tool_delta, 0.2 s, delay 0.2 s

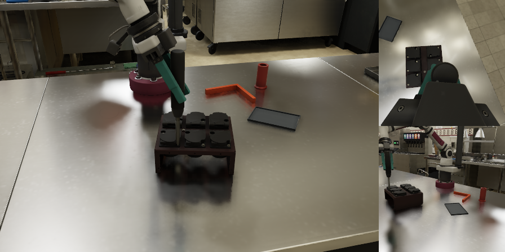R -13 316 676, 48 87 -11, -20 -2 -98, 30. Camera 531, 0 51 86, 100 -1 0

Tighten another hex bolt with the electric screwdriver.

R497500504500500500471
